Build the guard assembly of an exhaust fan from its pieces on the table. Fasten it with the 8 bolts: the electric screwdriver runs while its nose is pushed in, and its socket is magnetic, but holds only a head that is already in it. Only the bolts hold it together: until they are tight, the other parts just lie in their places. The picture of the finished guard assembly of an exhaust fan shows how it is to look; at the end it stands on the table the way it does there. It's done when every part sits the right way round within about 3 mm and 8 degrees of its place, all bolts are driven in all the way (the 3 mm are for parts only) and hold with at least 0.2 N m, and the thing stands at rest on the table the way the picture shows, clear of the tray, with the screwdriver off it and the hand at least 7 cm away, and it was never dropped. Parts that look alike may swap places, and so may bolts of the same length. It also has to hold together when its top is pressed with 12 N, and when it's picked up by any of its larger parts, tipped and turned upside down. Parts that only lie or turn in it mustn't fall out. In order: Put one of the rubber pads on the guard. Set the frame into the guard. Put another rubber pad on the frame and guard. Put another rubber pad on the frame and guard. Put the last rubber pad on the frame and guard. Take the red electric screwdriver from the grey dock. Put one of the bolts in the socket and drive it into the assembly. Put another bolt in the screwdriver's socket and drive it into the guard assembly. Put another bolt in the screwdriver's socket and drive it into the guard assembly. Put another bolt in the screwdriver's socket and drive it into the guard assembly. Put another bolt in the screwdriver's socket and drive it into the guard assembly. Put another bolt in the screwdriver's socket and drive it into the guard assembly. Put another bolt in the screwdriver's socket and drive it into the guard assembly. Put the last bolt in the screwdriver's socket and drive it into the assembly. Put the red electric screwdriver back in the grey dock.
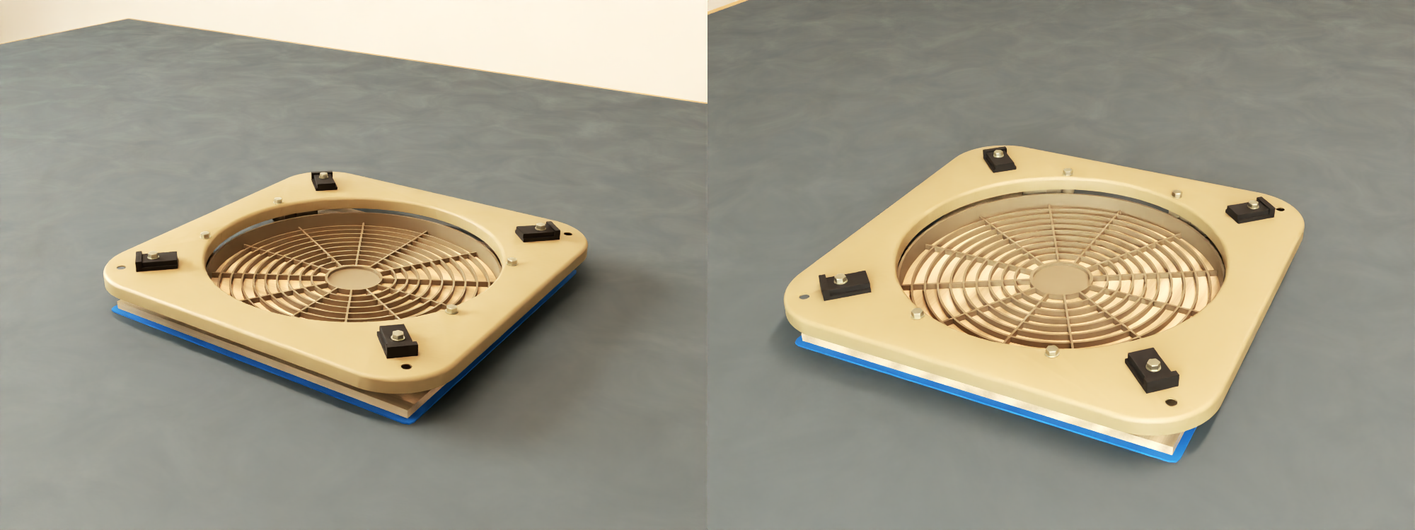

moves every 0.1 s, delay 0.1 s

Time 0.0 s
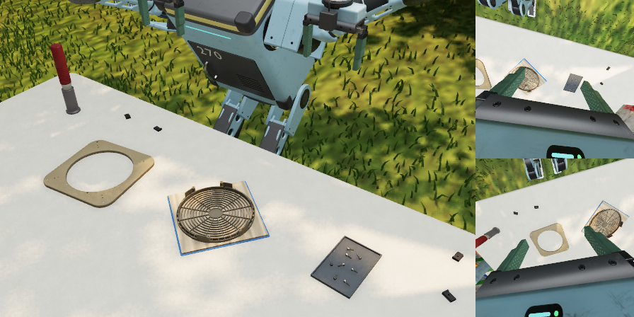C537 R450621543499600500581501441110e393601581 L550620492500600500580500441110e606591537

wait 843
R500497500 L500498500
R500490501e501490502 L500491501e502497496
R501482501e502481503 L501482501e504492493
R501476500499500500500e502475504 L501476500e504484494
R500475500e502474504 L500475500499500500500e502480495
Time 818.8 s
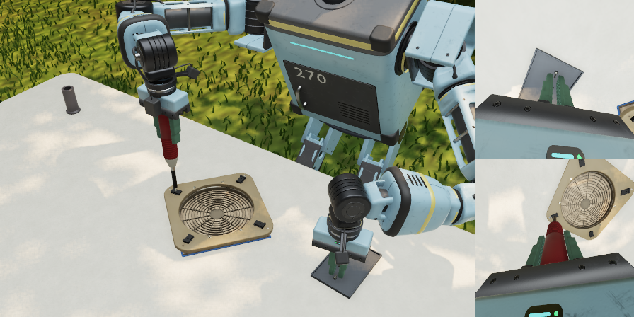C537 R456662480500600501581500441035e432617552 L550709417500600500410500544009e626664427

R500502501 L500503500
hold
hold
L500500500500500500491
hold
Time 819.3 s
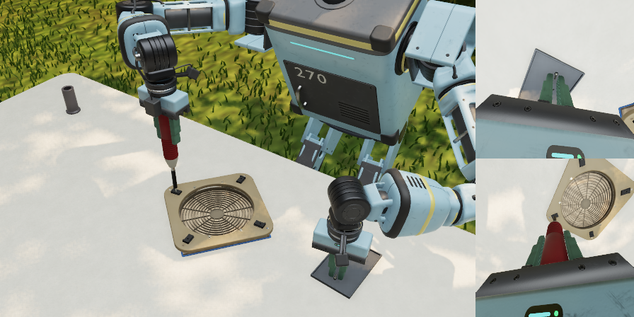C537 R457662480500600501581500441035e432617552 L550710417500600500410500544004e626664428

hold
hold
hold
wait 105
R500499500
R499496500
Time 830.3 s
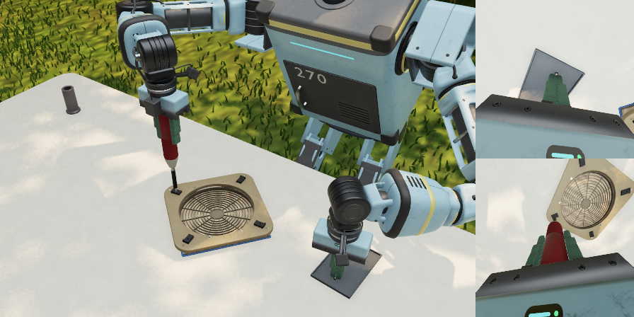C537 R457662480500600501581500441035e432617552 L550710417500600500410500544002e626664428

R499496501
R500496500
R501499500
R500503500
R500504500
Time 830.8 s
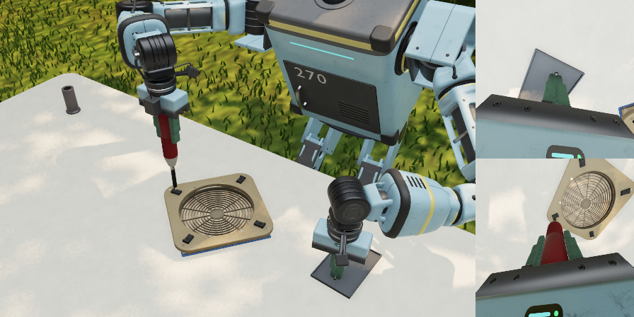C537 R456662480500600501581500441035e432617552 L550710417500600500410500544002e626664428

hold
hold
R500499500
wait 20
R501498501
hold
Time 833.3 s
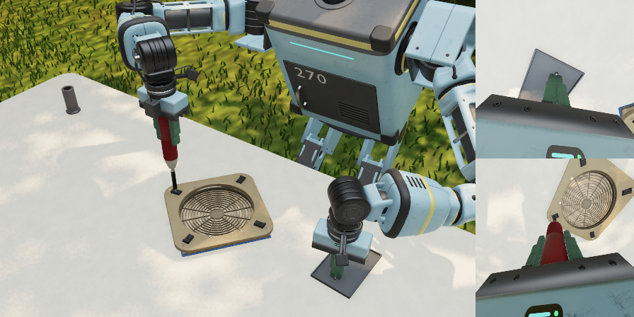C537 R456663480500600501581500441035e431618552 L550710417500600500410500544002e626664428

R500499500
R500501500
R500502500
R500501500
R500500500
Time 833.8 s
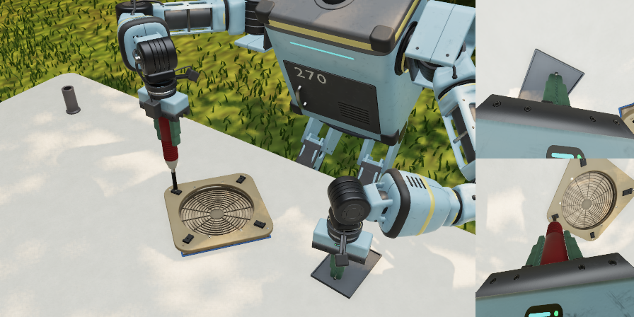C537 R456664480500600501581500441035e431618552 L550710417500600500410500544002e626664428

hold
hold
R500500500
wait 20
R500502500 L499496501499502501500
R500505500 L498491501497506502500
R500505500 L495486501494513504500
R500504500 L492484503491519506500
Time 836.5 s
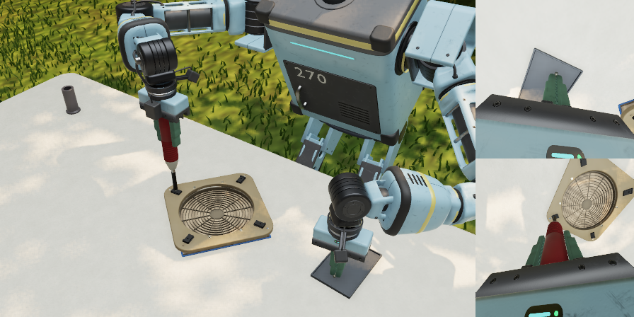C537 R456665480500600501581500441035e431618552 L549707417498600497413499550002e627662427

L489487504489523509500
R500504500 L487491504488527512500
L486493506489528513500
L486494507490528514500
L485495507492528516500
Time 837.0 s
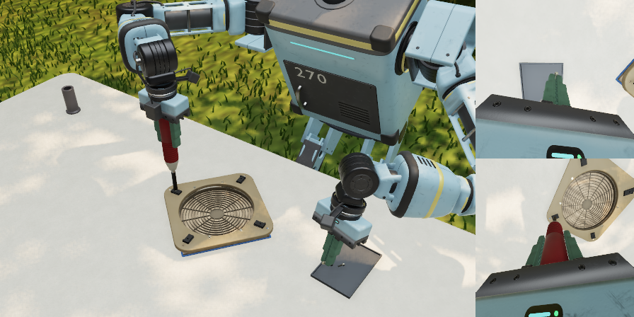C537 R456665480500600501581501441035e431619552 L543701420473595483447499585002e635660428

L484495508494528517500
L485495510496528517500
L486495511497528517500
R500504500 L486495512500528517500
L487496513502528517500
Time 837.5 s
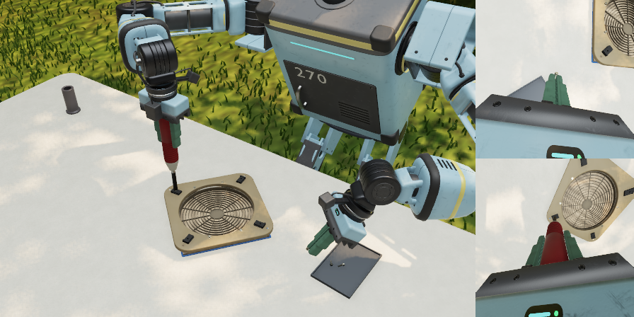C537 R456665480500600501581501441035e431619552 L535699426439579499498499600002e646658431

L488496513503527517500
L489495512504526516500
L490495513505527515500
R499504500 L490496515507528516500
L491496516509528515500
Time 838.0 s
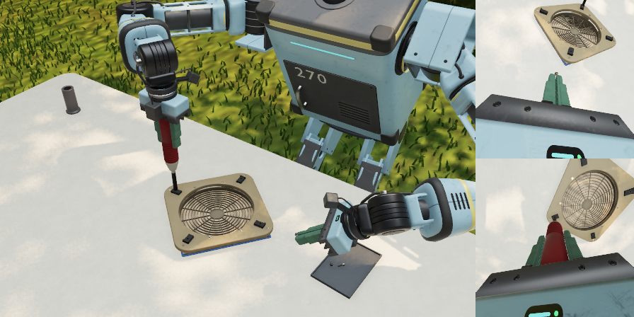C537 R456665480500600501581501441035e431619552 L529696433428557540548499588002e641664432

R500504500 L492496517511528514500
L492495517512529513500
L493495516513529512500
L494495516514527509500
L494496517513526507500
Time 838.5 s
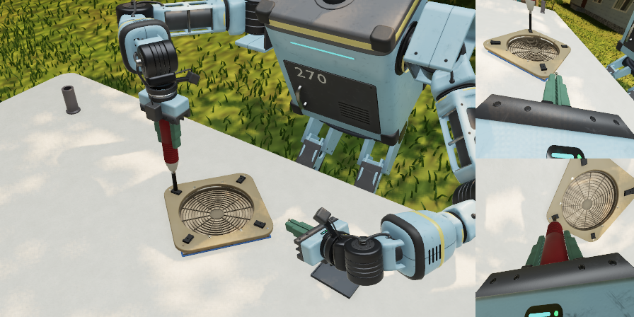C537 R456665480500600501581501441035e431619552 L525694442451526584586500550002e616673433

L495497515511521505500
L496498512508515503500
R500504500 L498500507504508501500
hold
L500500500
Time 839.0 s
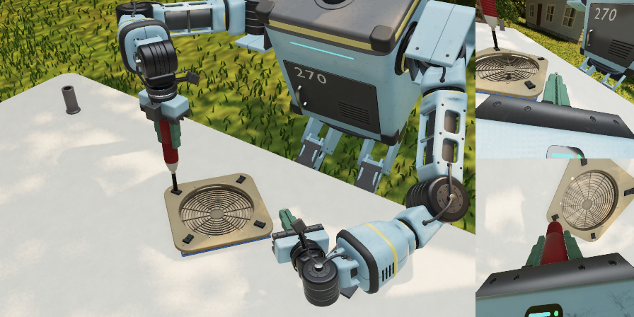C537 R456666480500600501581500441035e431619552 L523692448477509597597500524002e600673434

hold
L500500500500500500500
hold
hold
hold
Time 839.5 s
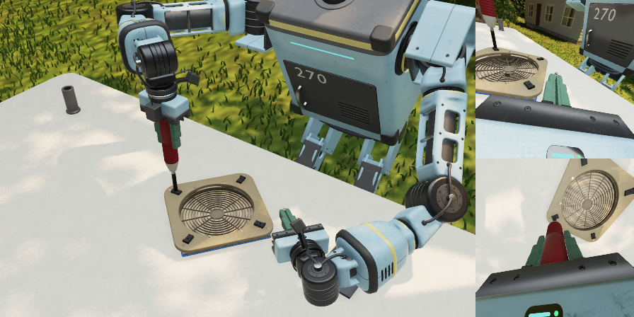C537 R456666480500600501581500441035e431619552 L523692448477509597597500524002e601673434

hold
hold
hold
hold
hold
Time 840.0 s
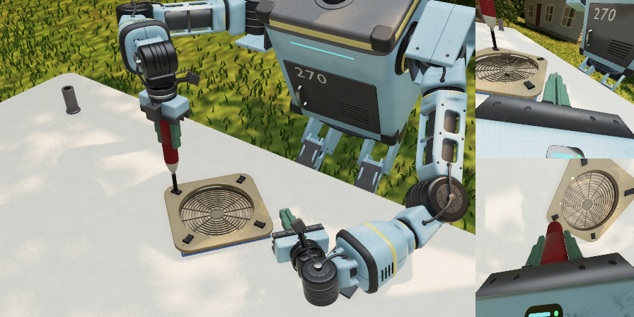C537 R456666480500600501581500442035e431619552 L523692448477509597597500524002e601673434

hold
R500501500
R500498500
R500498500
hold
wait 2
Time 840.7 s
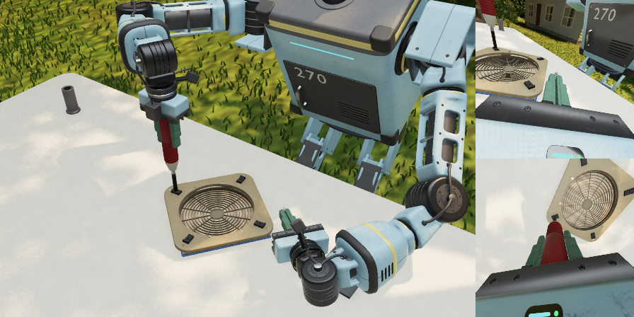C537 R456665480500600501581500441035e431619552 L523692448477509597597500524002e601673434

hold
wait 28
R501497500e500495501
R501492500
R505484498 L500500500
R511475495
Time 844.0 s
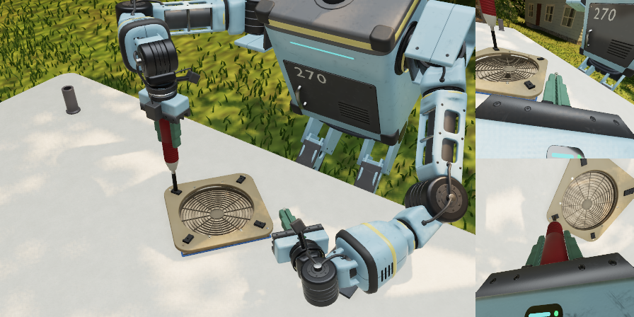C537 R457663480500600501581500441035e432616551 L523692448477509597597500524002e601673434

R520472490
R531472484
R540476480
R544482478e518485465
R546487478
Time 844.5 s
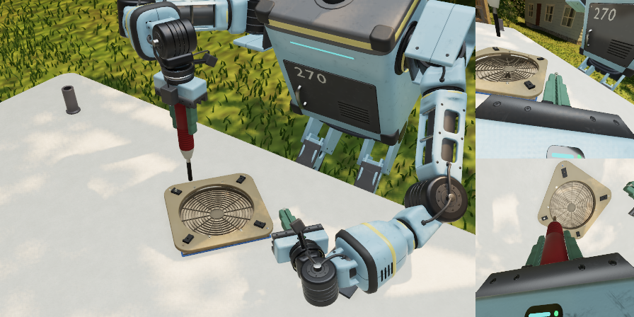C537 R472650472500600501581501441035e438609537 L523692448477509597597500524002e600673434

R548490478
R549493478
R548493477e529490466
R546494477
R545495477
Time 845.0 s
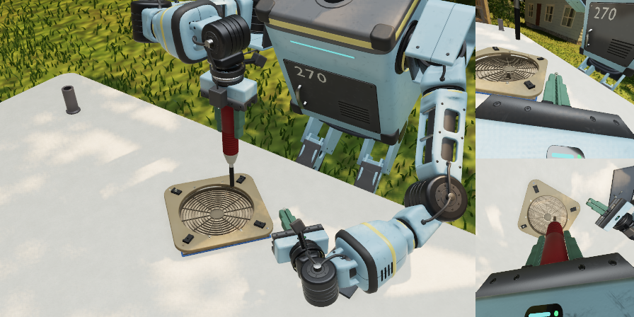C537 R498646459500600501581501441035e453604517 L523692448477509597597500524002e600672434

R545500479
R544504480
R536507483e529499480
R525506489
R514504494
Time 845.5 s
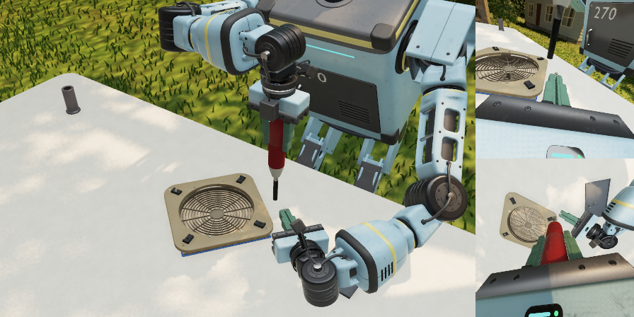C537 R521648448500600501581501441035e470604504 L523692448477509597597500524002e600672434

hold
hold
hold
hold
hold
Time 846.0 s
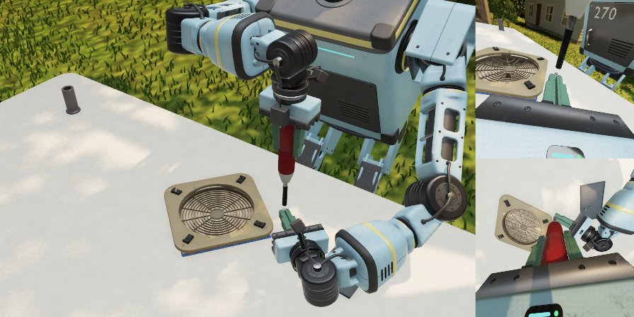C537 R523649448500600501581500441035e471605503 L523692448477509597597500524002e600672435

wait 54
R500501500
R500504500
R500505500
R500504500
R500503500500496500500
R500502500500490500500
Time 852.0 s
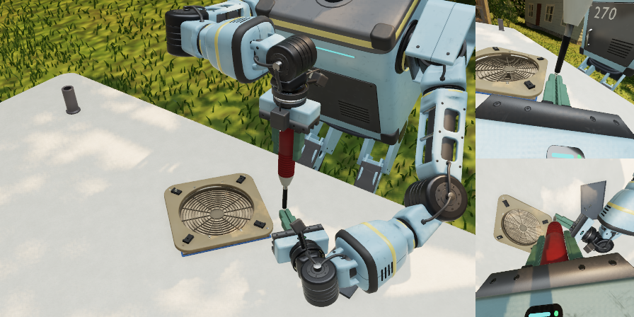C537 R523651447500600501582500442035e471606503 L523692448477509597597500524002e600672434

R500500500500481500500 L500499500
R501499500500473500500
R501499500500466500500
R501500500500461500500e501501499
R500499500500460500500
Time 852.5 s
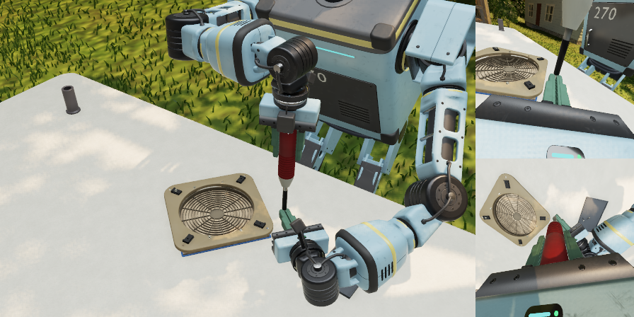C537 R523652447499600501599501487035e471608502 L523692448477509597597500524002e601673434

R500498500500460500500
R500498500499466500500
R500500500500474499500
R500500500500487499500
R500500500500500500500
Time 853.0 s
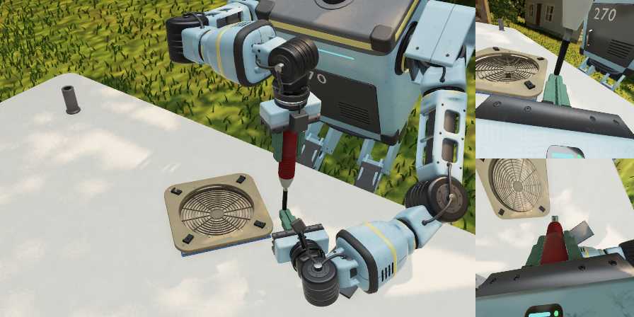C537 R523652447499600501589500546035e471610502 L523692448476509597597500524002e601673434

R501500500499505500500
R501500500499505500500
Re499497501
hold
R500499500
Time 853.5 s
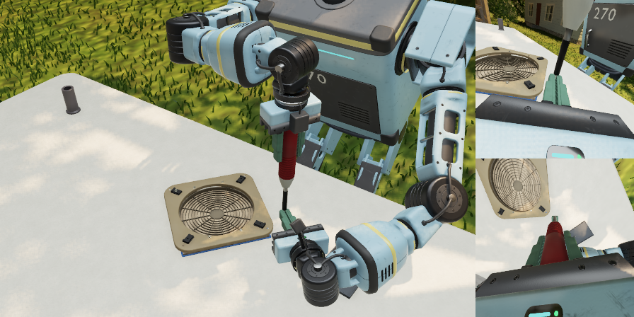C537 R523652447499600501591501541035e471609502 L523693448477510597597500523002e601674434

hold
hold
hold
hold
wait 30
L500500500500500500514
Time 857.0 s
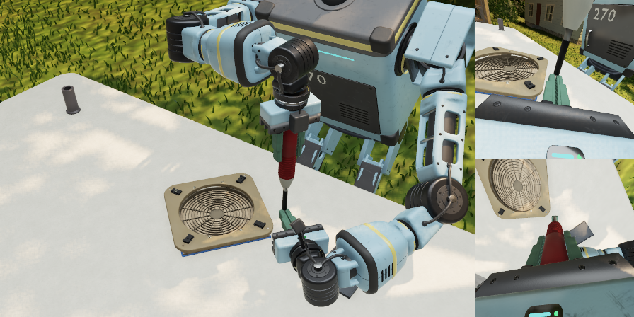C537 R523652447499600500591501541035e471609502 L523692448477510597597500524002e601674434

L500500500500500500511
hold
hold
L501501499
R499496500 L503501495500501500500
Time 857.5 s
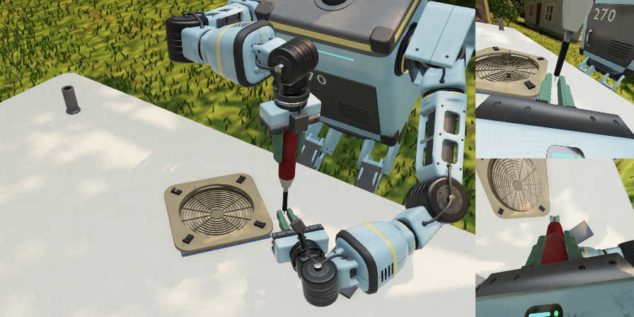C537 R523652447499600500591501541035e471609502 L523692448477510597597500524013e601674434

R495493500 L505500489497503500500
R488490499 L508500483493507499500
R479488497 L513501481488512498500e483474488
R468487495 L517502484483518499500e484465484
R460489494 L520503487480522500500e488462482
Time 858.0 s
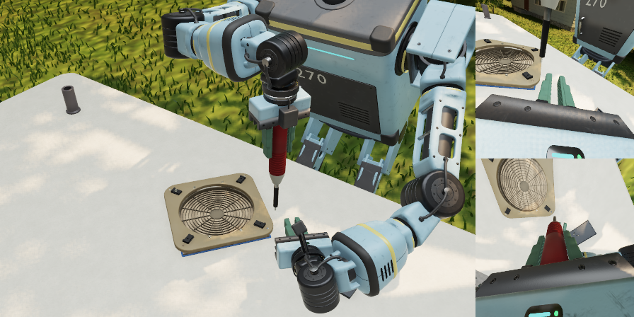C537 R514647446499600500591501541035e467607505 L529693439495526596600502505013e594663429

R455494493 L521505489478523500500e493463483
R453497491 L520503489477523502503e498463485
R451502491 L519503489478523505500e501463486
R451507492 L518504489479523507495e504462487
R453511492 L516504489480523508500e507464489
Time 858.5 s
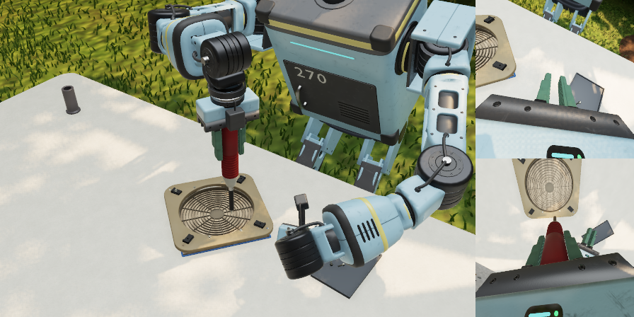C537 R488648442500600500591500541035e458608511 L539695433529564572592501461011e594642421

R457515492 L515504490481523510500
R462519493 L515504490481523512500
R470519495 L514503490482523514500
R480517497 L513504490484523515500
R489511497 L512504490486523516500
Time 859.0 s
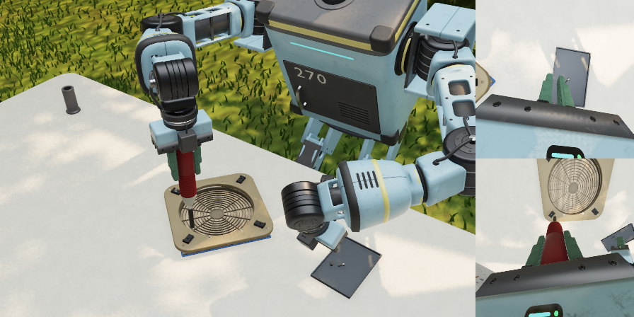C537 R469658438500600500591500541035e455614513 L547698428533590530566501425011e605632417

L511505491487523518500
L510507493489523518500e536494499
R501498500 L508508494491522518500
L505509495493519516500
L504509497496513512500
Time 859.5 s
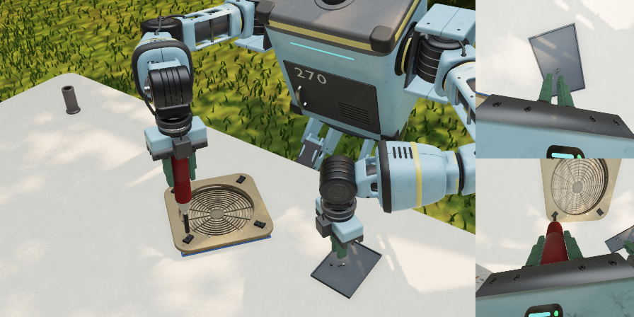C537 R468659438499600500591500541035e455615513 L552701424507600502530500404011e623630416

L503506498498508508500
L502503499
hold
hold
hold
hold
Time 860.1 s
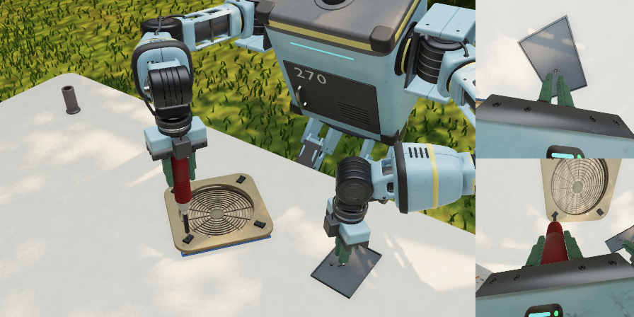C537 R468659438499600500591500541035e455615513 L553703423500600500523500403011e628631417

hold
hold
hold
hold
hold
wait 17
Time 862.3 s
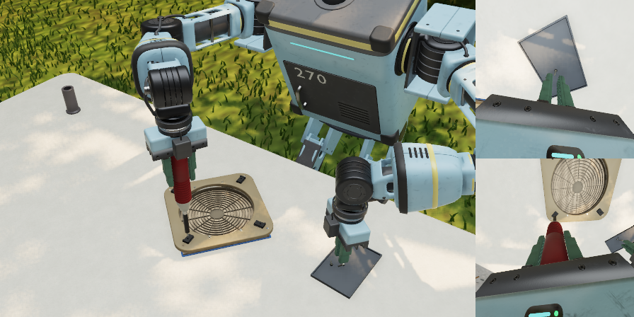C537 R468659438499600500591500541035e455615513 L553703423500600500523500403011e628631417

hold
hold
hold
hold
hold
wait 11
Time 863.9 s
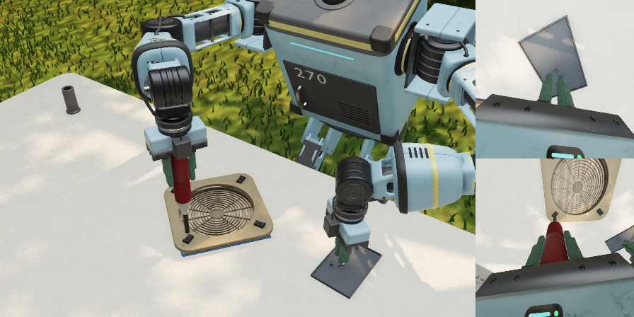C537 R468659438499600500591500541035e455615513 L553703423500600500523500403011e628631417

hold
hold
hold
hold
hold
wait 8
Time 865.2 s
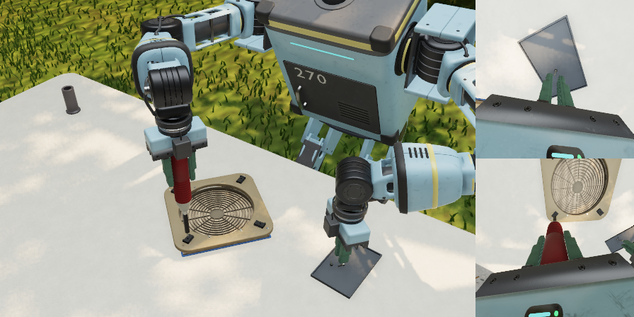C537 R468659438499600500591500541035e455615513 L553703423500600500523500403011e628631417

hold
hold
hold
hold
hold
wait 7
